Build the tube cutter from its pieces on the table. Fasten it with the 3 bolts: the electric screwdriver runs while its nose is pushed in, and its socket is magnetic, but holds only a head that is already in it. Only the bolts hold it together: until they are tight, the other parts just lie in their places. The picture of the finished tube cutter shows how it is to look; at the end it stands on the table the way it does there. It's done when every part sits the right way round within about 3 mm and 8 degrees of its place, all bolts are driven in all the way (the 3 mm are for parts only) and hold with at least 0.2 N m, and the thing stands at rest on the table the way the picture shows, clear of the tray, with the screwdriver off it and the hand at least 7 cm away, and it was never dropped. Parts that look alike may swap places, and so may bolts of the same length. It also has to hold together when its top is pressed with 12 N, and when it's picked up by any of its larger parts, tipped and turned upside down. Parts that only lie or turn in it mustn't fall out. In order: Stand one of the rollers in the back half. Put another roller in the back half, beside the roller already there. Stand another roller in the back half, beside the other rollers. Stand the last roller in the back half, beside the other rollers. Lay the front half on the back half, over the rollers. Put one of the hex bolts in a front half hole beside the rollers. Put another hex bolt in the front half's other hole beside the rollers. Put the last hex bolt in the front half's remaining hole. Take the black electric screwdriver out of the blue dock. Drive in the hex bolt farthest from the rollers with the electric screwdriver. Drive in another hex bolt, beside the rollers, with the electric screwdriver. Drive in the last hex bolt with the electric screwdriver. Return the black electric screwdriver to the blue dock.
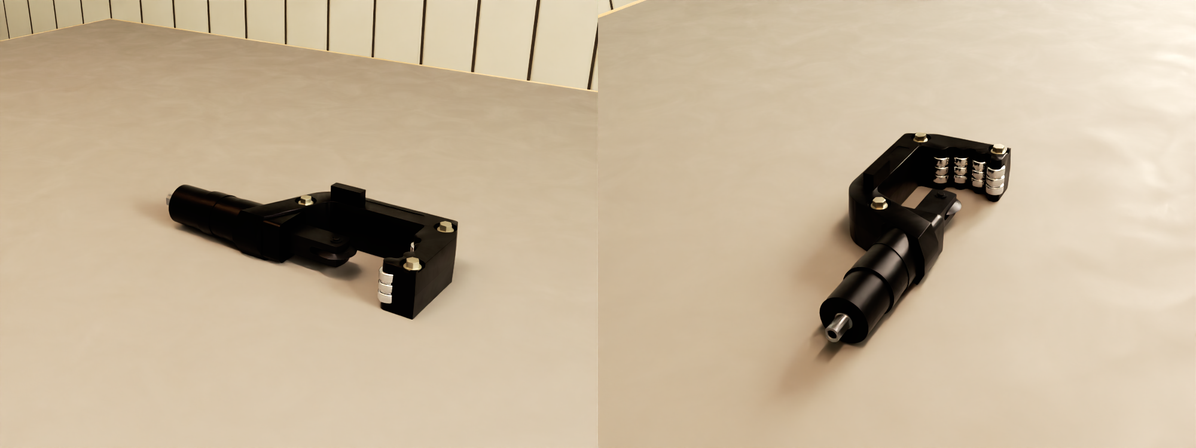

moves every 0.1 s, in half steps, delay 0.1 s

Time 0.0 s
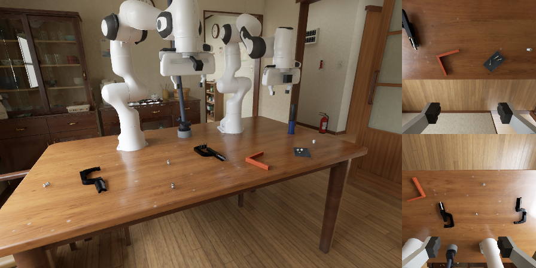C518 R494522447500600500408500461080e412458535 L600538508500600500592500540080e563454618

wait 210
R500500500500500500460 L500500500500500500460
R498506499500496500460 L504504502500502500460
R495518497500490500460 L510510507500504500460
R490538493498482499460 L526526515500510500460
R487560491498470499468 L541540521502516501464
R481580488498460499500 L554554530502522501500
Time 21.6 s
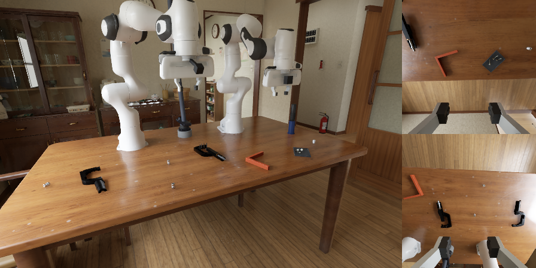C518 R493526446500600500411500454043e412458534 L602541510500600500593500536047e563454618

R477594484496452498500 L562564538502526501500
R476602481497448496500 L565568539500528500500
R477606484497448496500 L562568538503528499500
R478606487497448496500 L563566536503528499500
R479604487496448496500 L567566536501528498500
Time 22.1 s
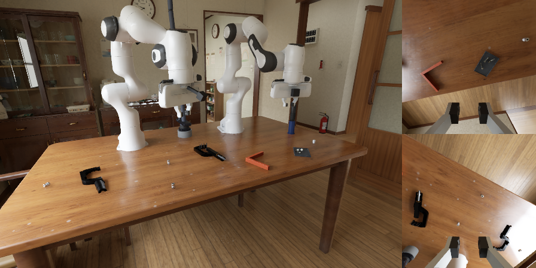C518 R487551442502600499439501421026e414459530 L618557519499600502599500513026e568455614

R479606485497448496500 L569566537500526500500
R479604485497448496500 L564566537502526501500
R478604482498448495500 L564566537503526499500
R478602482498448495500 L569566537501528498500
R478604482500448496500 L571566538501528498500
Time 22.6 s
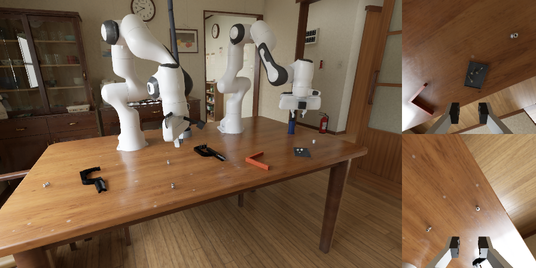C518 R482578439506600499484500401026e418465519 L635574528500600504599501487026e575458604

R478604482500448496500 L569566537501526498500
R477598484500452496500 L569568537501526498500
R480586486499458497500 L571570538501528498500
R486564488499468497500 L570568539501528498500
R490542493501478498500 L568566539501526498500
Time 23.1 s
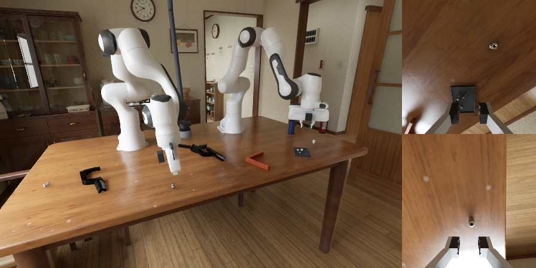C518 R476603434509600503529500404026e420476503 L653592538501600505592501462026e587464594

R496520496501490498500 L563562536501524498500
R500508500 L553556533501522498500
R500502500500500500500 L539542524501518498500
L527528518501512498500
L515514510
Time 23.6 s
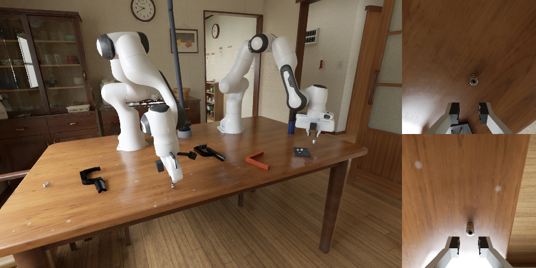C518 R475610433509599505539501408026e420479499 L668607547503600506582501442026e600473588

hold
L501500498498500499500
hold
hold
hold
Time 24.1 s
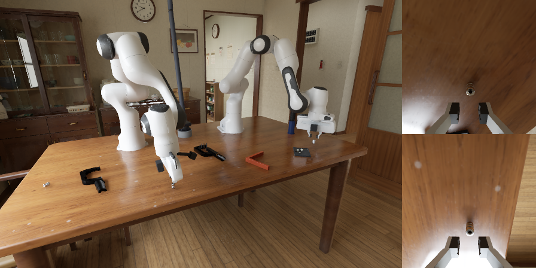C518 R475609433509599505539501408026e420479499 L670609548504600505580500440026e601475587

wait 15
R500500500502500496500
R502500501503500490500
R498504499507500481500
R498508499513500471500
R495512497517500462500
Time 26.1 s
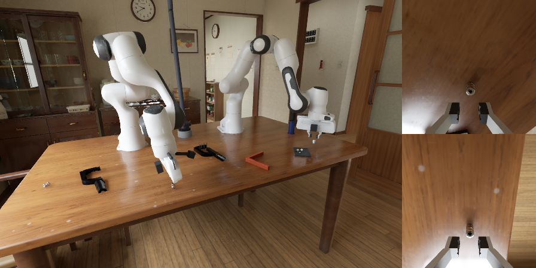C518 R475610433518598508540500408026e417480497 L670609548504600505580500440026e601475587

R495514497520500456500
R496514496518500460500
R496516494515500465500
R500516496510500476500
R496516498506502487500 L500498500
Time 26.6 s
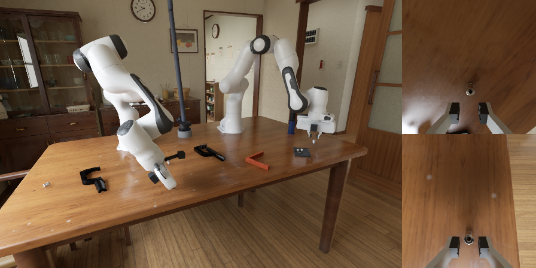C518 R474614433548585521540500408026e399488486 L670609548504600506580500440026e601475587

R502512501503500495500
R499510502502500496474
hold
R498502499
hold
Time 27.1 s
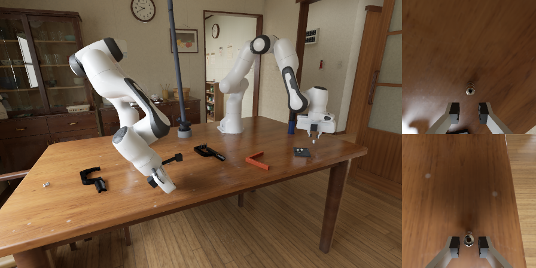C518 R474616432552582523540500408019e395492484 L670609548504600505580500440026e601475588

hold
R500502500
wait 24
R500498500499500502500
R502492501
R503486504496498507500
R502478510495494515500
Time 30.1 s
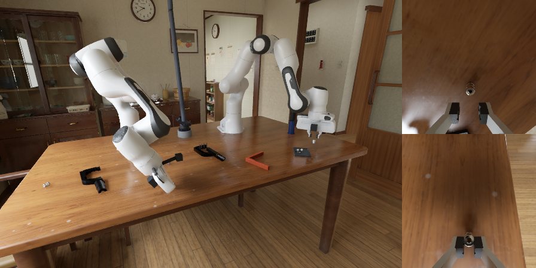C518 R474615433552583523540500408013e395492484 L670609548504600505580500440026e601475588

R505472516489490526500
R506472523482486536500
R511474532476484544500
R512480535474482547500
R512486538471480548500
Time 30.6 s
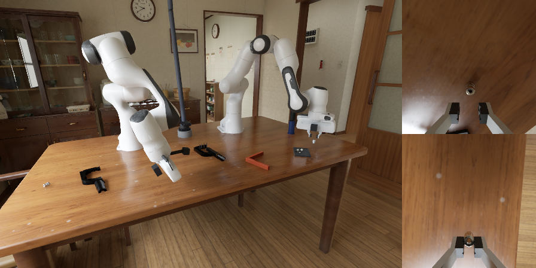C518 R475609437528595516548500412013e409480494 L670609548504600505580500440026e601475588

R510494538469480547500
R512496539466480546500
R512498539466482546500
R513498540464482545500
R512502538462480544500
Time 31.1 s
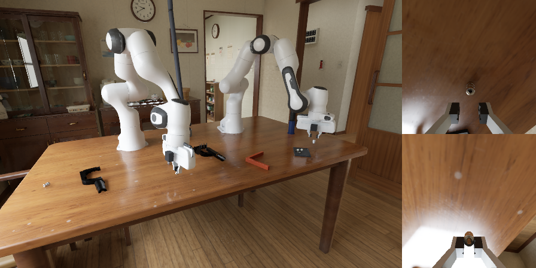C518 R478607447487599491562500422013e428474510 L670609548504600505580500440026e601475588

R510510534461480541500
R507520530460480540500
R507526526461482538500
R509530522462482535500
R507528517465484529500
